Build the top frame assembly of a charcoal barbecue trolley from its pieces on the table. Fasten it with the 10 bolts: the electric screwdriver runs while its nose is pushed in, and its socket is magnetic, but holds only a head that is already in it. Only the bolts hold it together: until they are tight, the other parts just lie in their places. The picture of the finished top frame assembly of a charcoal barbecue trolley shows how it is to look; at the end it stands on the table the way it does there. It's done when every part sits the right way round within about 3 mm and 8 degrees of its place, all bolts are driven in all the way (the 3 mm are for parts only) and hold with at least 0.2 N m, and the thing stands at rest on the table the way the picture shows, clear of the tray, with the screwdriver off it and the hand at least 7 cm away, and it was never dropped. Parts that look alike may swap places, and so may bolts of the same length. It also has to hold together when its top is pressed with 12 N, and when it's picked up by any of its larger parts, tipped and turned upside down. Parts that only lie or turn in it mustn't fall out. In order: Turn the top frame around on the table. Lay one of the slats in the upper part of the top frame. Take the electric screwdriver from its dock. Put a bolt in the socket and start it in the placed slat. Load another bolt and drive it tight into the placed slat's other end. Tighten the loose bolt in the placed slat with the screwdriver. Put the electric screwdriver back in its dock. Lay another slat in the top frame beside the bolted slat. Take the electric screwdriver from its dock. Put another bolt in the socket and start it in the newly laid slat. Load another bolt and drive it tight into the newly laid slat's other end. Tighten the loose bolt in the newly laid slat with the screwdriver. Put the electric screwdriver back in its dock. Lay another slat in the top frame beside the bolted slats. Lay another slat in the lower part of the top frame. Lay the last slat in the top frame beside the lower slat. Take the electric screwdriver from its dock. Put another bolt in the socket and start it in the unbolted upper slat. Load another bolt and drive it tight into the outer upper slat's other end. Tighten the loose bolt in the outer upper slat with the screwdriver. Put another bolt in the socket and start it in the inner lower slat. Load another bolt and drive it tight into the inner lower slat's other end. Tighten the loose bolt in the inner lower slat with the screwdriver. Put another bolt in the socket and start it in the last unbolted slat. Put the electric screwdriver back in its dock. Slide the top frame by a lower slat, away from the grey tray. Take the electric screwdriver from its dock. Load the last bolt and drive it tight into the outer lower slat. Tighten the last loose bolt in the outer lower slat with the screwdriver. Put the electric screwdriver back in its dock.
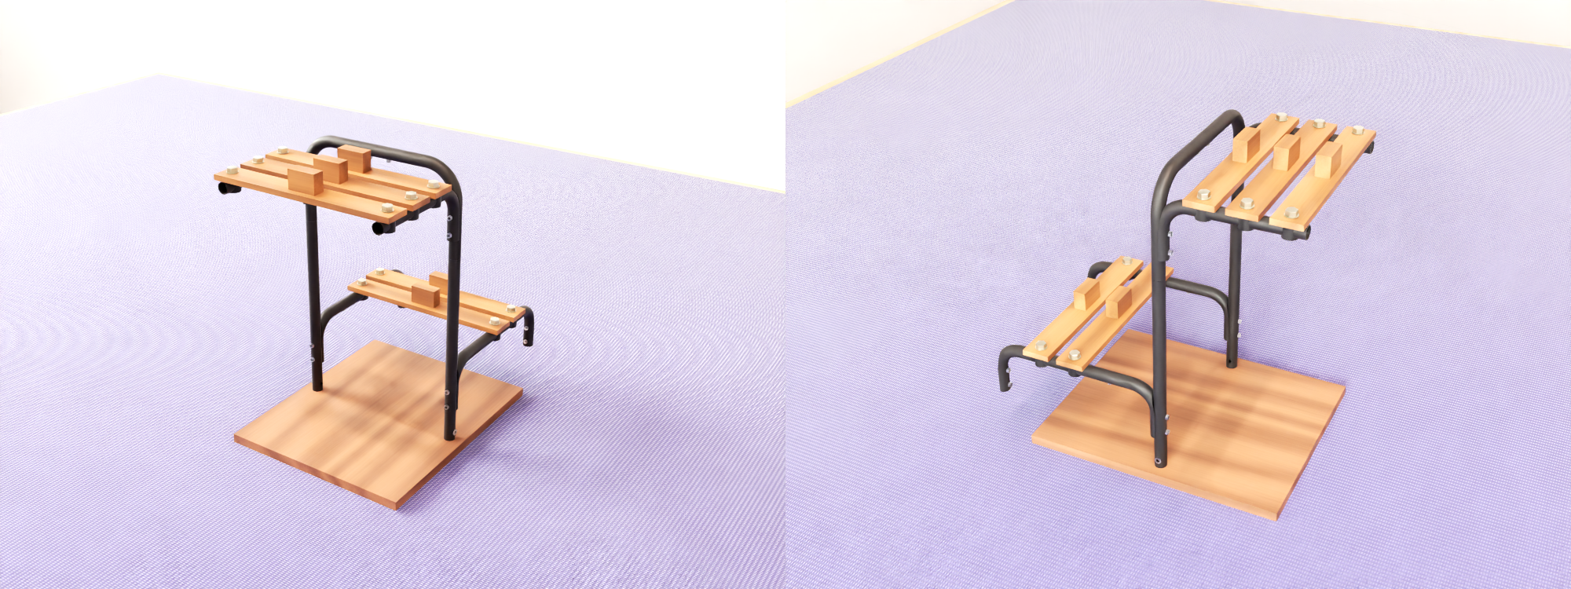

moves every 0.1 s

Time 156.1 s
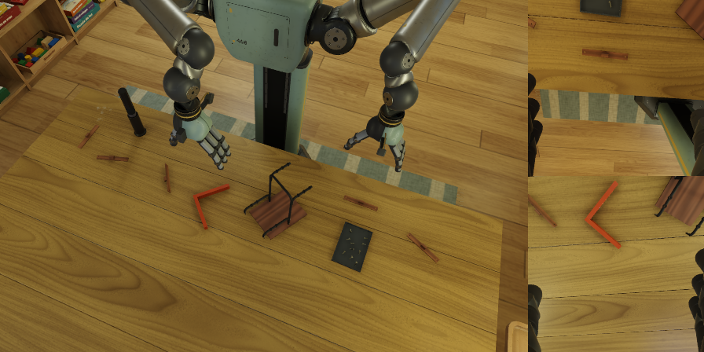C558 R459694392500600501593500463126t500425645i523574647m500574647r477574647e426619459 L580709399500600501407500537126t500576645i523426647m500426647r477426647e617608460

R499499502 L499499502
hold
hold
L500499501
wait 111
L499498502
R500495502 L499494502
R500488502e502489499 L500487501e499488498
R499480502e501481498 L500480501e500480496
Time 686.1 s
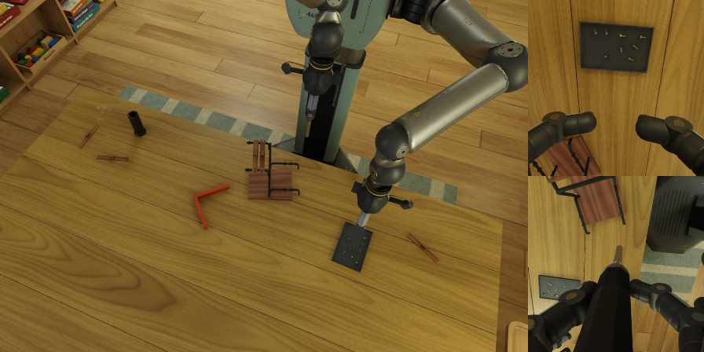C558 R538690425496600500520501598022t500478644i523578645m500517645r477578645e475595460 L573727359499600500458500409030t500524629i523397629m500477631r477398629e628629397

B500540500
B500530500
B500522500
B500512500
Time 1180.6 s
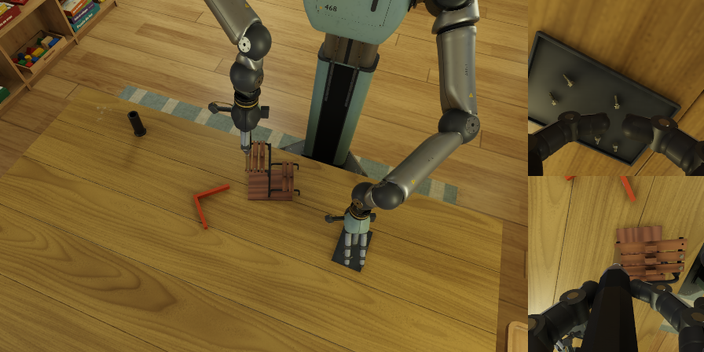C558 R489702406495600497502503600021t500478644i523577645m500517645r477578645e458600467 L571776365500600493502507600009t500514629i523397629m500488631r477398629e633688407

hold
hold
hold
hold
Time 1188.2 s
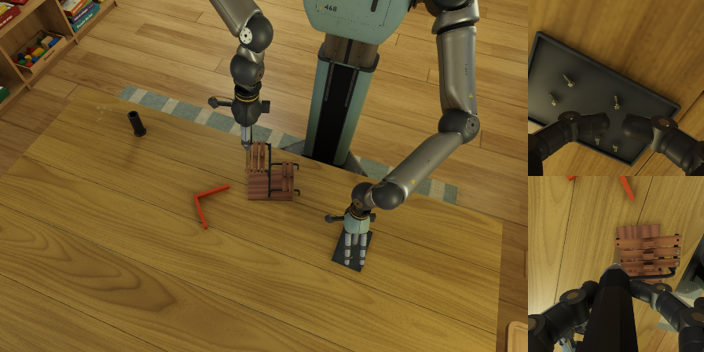C558 R490697406495600497502503600021t500478644i523577645m500517645r477578645e458597468 L571776365500600493502507600009t500514629i523397629m500488631r477398629e633688407

hold
hold
hold
hold
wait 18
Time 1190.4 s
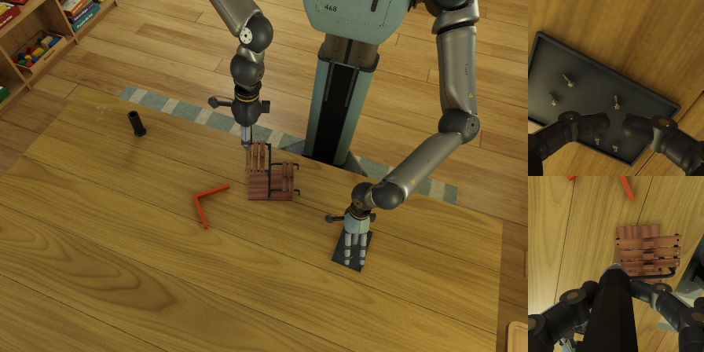C558 R490697406495600497502503600021t500478644i523577645m500517645r477578645e458597468 L571776365500600493502507600009t500514629i523397629m500488631r477398629e633688407

hold
hold
hold
hold
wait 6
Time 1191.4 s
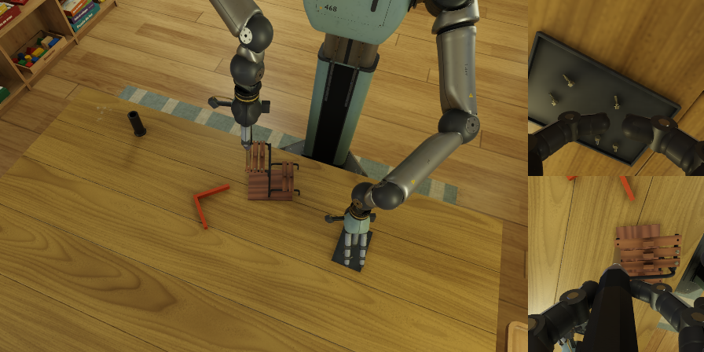C558 R490697406495600497502503600021t500478644i523577645m500517645r477578645e458597468 L571776365500600493502507600009t500514629i523397629m500488631r477398629e633688407

hold
hold
hold
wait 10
R500499502
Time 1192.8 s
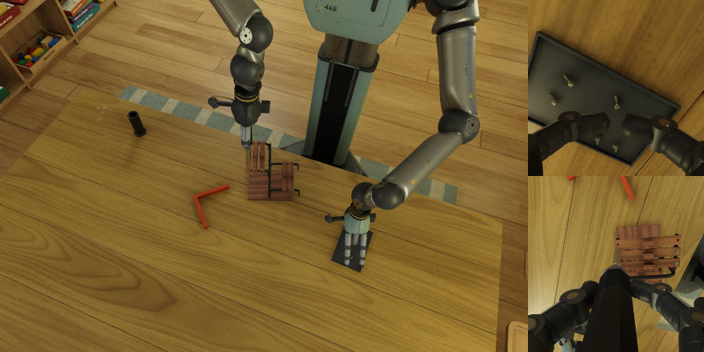C558 R490697406495600497502503600021t500478644i523577645m500517645r477578645e458597468 L571776365500600493502507600009t500514629i523397629m500488631r477398629e633688407

R500500502
R500502502
R500505502
R499506502
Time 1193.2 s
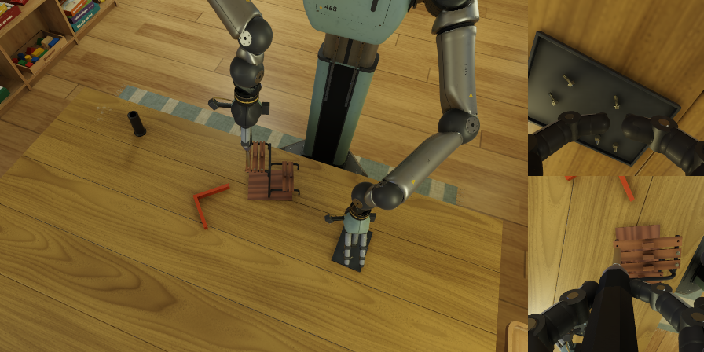C558 R490699406495600497502503600021t500478644i523577645m500517645r477578645e458598468 L571776365500600493502507600009t500514629i523397629m500488631r477398629e633688407

R499505502
R500503502
hold
hold
hold
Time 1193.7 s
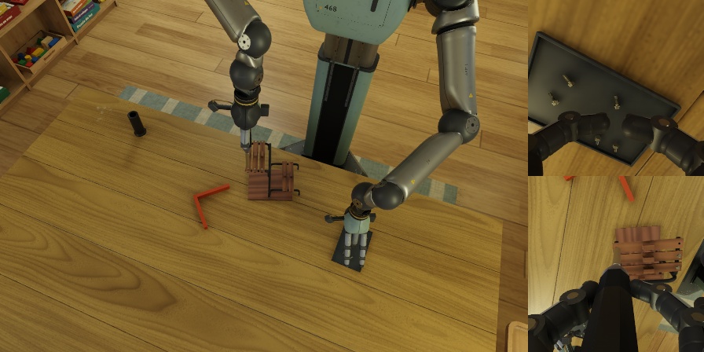C558 R490700406495600497502503600021t500478644i523577645m500517645r477578645e457599467 L571776365500600493502507600009t500514629i523397629m500488631r477398629e633688407

hold
hold
hold
hold
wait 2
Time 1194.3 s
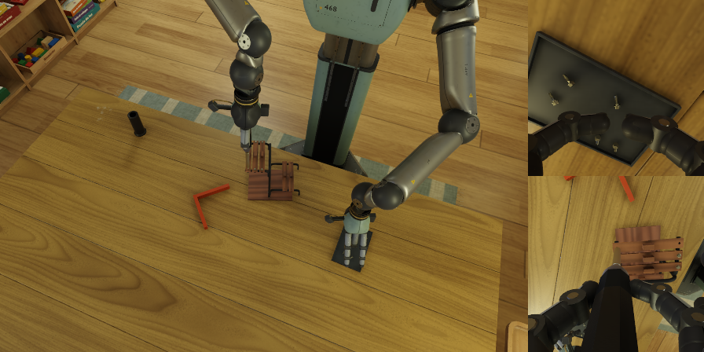C558 R490700406495600497502503600021t500478644i523577645m500517645r477578645e457599467 L571776365500600493502507600009t500514629i523397629m500488631r477398629e633688407

hold
hold
hold
hold
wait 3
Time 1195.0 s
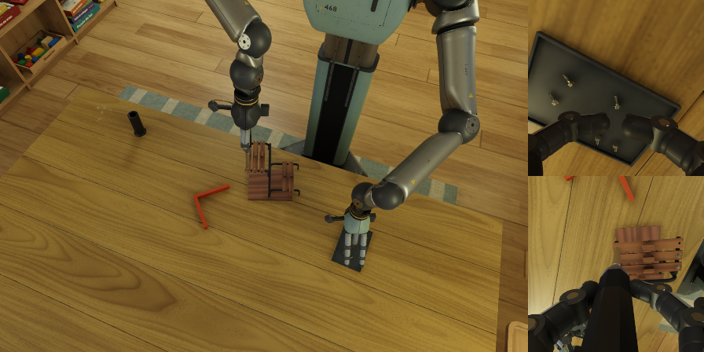C558 R490700406495600497502503600021t500478644i523577645m500517645r477578645e458599467 L571776365500600493502507600009t500514629i523397629m500488631r477398629e633688407

hold
hold
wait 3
R500499501
R500500501
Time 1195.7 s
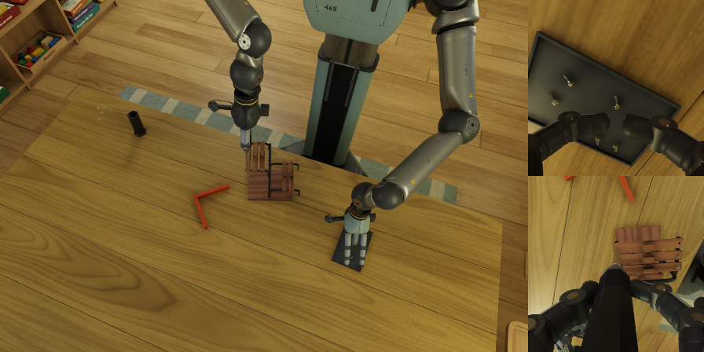C558 R489700406495600497502503600021t500478644i523577645m500517645r477578645e457599467 L571776365500600493502507600009t500514629i523397629m500488631r477398629e633688407

hold
R500500501
hold
R501500501
